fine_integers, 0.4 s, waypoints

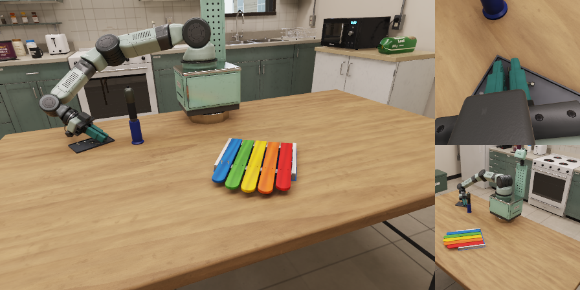R 108 -472 22, 38 73 -57, 89 -46 0, 11. Camera 1168 -337 431, -86 28 -43, 32 95 -4
10842,-47155,2236,-20777,-12530,-10802,1106

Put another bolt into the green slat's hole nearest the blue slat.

10797,-47157,2232,-20792,-12530,-10790,6
